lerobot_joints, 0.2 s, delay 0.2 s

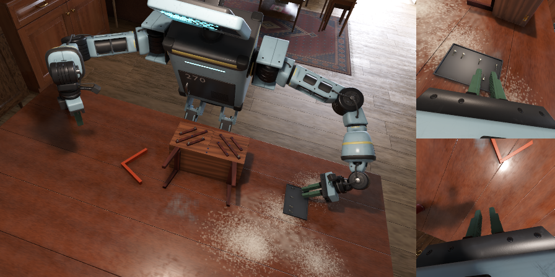R joints 112 57 -69 94 -92 107 -101, 524 -366 236, 0 -1 -100, 67 74 -1, 18. L joints 95 84 -103 68 -27 76 -123, 377 534 33, 10 -75 -65, -99 -14 1, 19. Torso joints 394. Base. Camera 1159 258 1019, -67 -14 -73, -30 95 9
{"right_j1.pos": 112.5, "right_j2.pos": 57.2, "right_j3.pos": -68.9, "right_j4.pos": 94.5, "right_j5.pos": -91.6, "right_j6.pos": 106.8, "right_j7.pos": -101.1, "right_grip.pos": 17, "left_j1.pos": 95.2, "left_j2.pos": 83.9, "left_j3.pos": -103.3, "left_j4.pos": 68.5, "left_j5.pos": -27.1, "left_j6.pos": 76.0, "left_j7.pos": -122.6, "left_grip.pos": 17, "t1.pos": 394.1, "forward.pos": 0.0, "left.pos": 0.0, "turn_left.pos": 0.0}

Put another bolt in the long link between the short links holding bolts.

{"right_j1.pos": 112.5, "right_j2.pos": 57.1, "right_j3.pos": -68.9, "right_j4.pos": 94.4, "right_j5.pos": -91.6, "right_j6.pos": 106.8, "right_j7.pos": -101.1, "right_grip.pos": 17, "left_j1.pos": 93.3, "left_j2.pos": 83.1, "left_j3.pos": -103.7, "left_j4.pos": 67.3, "left_j5.pos": -25.1, "left_j6.pos": 74.5, "left_j7.pos": -124.0, "left_grip.pos": 11, "t1.pos": 394.1, "forward.pos": 0.0, "left.pos": 0.1, "turn_left.pos": 0.0}
